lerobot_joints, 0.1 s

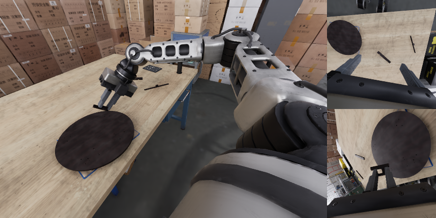R joints 101 60 -105 100 -60 49 44, 503 -177 175, 25 62 -74, -19 -72 -67, 20. L joints 129 28 -100 59 -64 114 -146, 492 215 416, 1 0 -100, 0 100 0, 110. Torso joints 337. Base. Head -46 40. Camera 99 -61 460, 53 -55 -64, -72 -70 0
{"right_j1.pos": 101.2, "right_j2.pos": 59.9, "right_j3.pos": -104.7, "right_j4.pos": 99.6, "right_j5.pos": -59.9, "right_j6.pos": 49.0, "right_j7.pos": 44.5, "right_grip.pos": 18, "left_j1.pos": 128.6, "left_j2.pos": 27.7, "left_j3.pos": -100.2, "left_j4.pos": 58.8, "left_j5.pos": -64.4, "left_j6.pos": 114.2, "left_j7.pos": -146.4, "left_grip.pos": 100, "t1.pos": 336.7, "forward.pos": 0.0, "left.pos": 0.0, "turn_left.pos": 0.0, "pan.pos": -45.9, "tilt.pos": 39.9}

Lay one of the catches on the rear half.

{"right_j1.pos": 100.2, "right_j2.pos": 59.9, "right_j3.pos": -105.2, "right_j4.pos": 98.6, "right_j5.pos": -57.4, "right_j6.pos": 49.7, "right_j7.pos": 49.6, "right_grip.pos": 10, "left_j1.pos": 128.6, "left_j2.pos": 27.7, "left_j3.pos": -100.2, "left_j4.pos": 58.7, "left_j5.pos": -64.4, "left_j6.pos": 114.2, "left_j7.pos": -146.4, "left_grip.pos": 100, "t1.pos": 336.5, "forward.pos": 0.0, "left.pos": 0.0, "turn_left.pos": 0.0, "pan.pos": -45.8, "tilt.pos": 39.9}
